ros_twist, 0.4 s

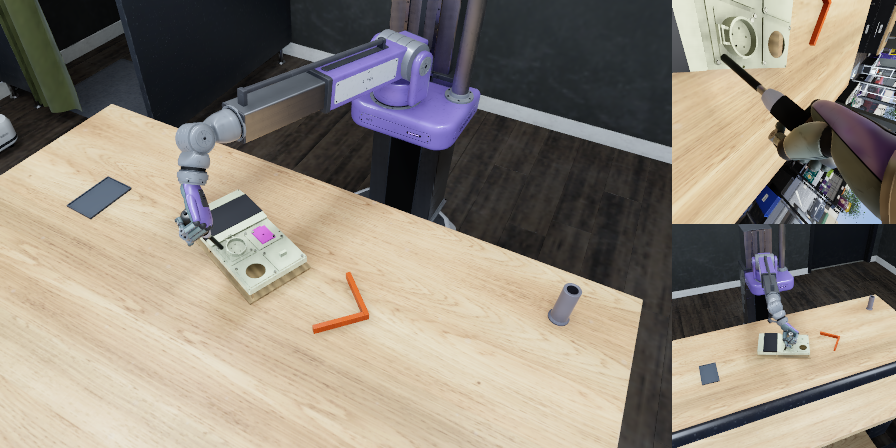R 891 -134 161, 72 -35 -61, 8 91 -42, 0, tips 36 65 102, 19 31 74, 5 29 74, -8 26 70, -18 29 65. Base. Camera 1409 559 1021, -61 -35 -71, -50 87 1

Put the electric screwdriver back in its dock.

twist: {linear: {x: 0.001, y: -0.001, z: 0.007}, angular: {x: 0.00, y: 0.00, z: 0.00}}
gripper: {position: 0.000}
thumb: {thumb_x: 0.000, thumb_y: 0.000, thumb_z: 0.000}
index: {index_x: -0.001, index_y: 0.002, index_z: 0.000}
middle: {middle_x: 0.000, middle_y: 0.000, middle_z: 0.000}
ring: {ring_x: 0.000, ring_y: 0.000, ring_z: 0.000}
little: {little_x: 0.000, little_y: 0.000, little_z: 0.000}
cmd_vel: {linear: {x: 0.000, y: 0.000}, angular: {z: 0.000}}
